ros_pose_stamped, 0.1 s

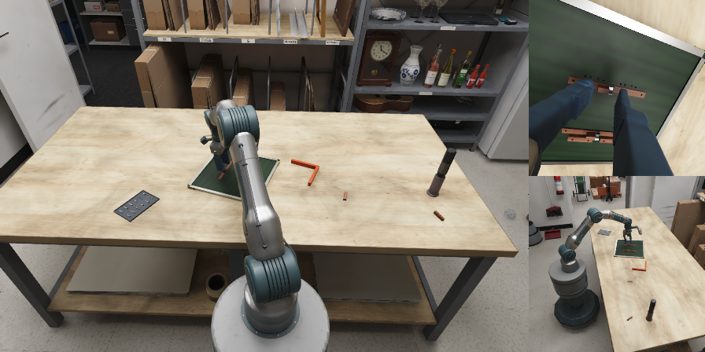R 682 209 53, 17 -6 -98, 94 -30 18, 34. Base. Camera -472 14 926, 77 2 -63, 3 -100 1
pose: {position: {x: 0.6825, y: 0.2091, z: 0.0533}, orientation: {x: 0.805, y: 0.586, z: 0.052, w: 0.076}}
gripper: {position: 0.0335}
base: {forward: 0.0000, left: 0.0000, turn_left: 0.000}

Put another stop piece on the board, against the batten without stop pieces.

pose: {position: {x: 0.6805, y: 0.2049, z: 0.0637}, orientation: {x: 0.800, y: 0.593, z: 0.052, w: 0.076}}
